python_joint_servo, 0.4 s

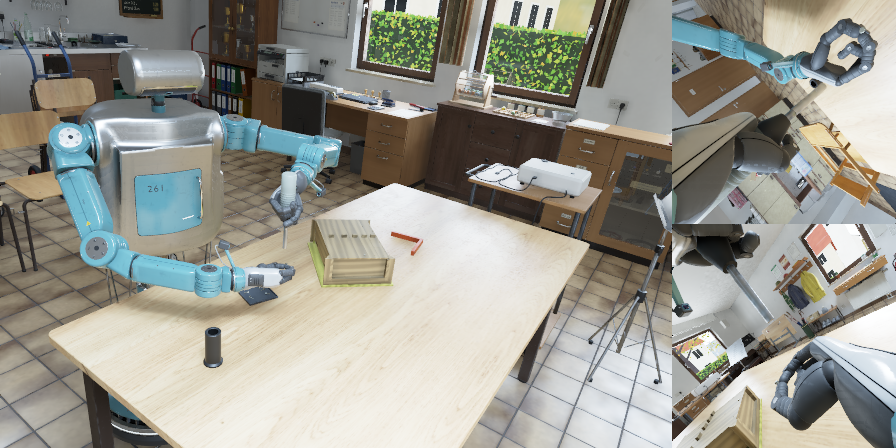R joints 48 1 -55 62 118 -29 -5, 512 180 167, -36 92 -14, 93 37 7, 0, tips 18 39 106, 20 51 108, 7 44 66. L joints 88 53 -71 106 93 -36 -101, 601 126 355, 92 -28 -28, 37 88 30, 0, tips 37 -65 102, 20 -34 73, 5 -34 72. Torso joints 290. Base. Camera 1502 -504 841, -70 59 -40, 61 79 10
right.servo_j([0.846, 0.026, -0.952, 1.080, 2.058, -0.509, -0.092])
right.gripper.move(0.000)
right.move_thumb(0.018, 0.039, 0.106)
right.move_index(0.020, 0.051, 0.108)
right.move_middle(0.007, 0.044, 0.066)
left.servo_j([1.529, 0.921, -1.245, 1.855, 1.618, -0.628, -1.767])
left.gripper.move(0.000)
left.move_thumb(0.037, -0.065, 0.102)
left.move_index(0.020, -0.034, 0.073)
left.move_middle(0.005, -0.034, 0.072)
torso.move(0.290)
base.move(0.000, 0.000, 0.000)

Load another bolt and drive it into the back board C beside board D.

right.servo_j([0.855, -0.038, -0.786, 0.915, 2.297, -0.716, -0.205])
right.move_thumb(0.018, 0.041, 0.105)
right.move_index(0.019, 0.049, 0.106)
left.servo_j([1.531, 0.920, -1.244, 1.845, 1.655, -0.632, -1.807])
left.move_thumb(0.034, -0.072, 0.098)
left.move_index(0.021, -0.043, 0.051)
left.move_middle(0.006, -0.041, 0.049)
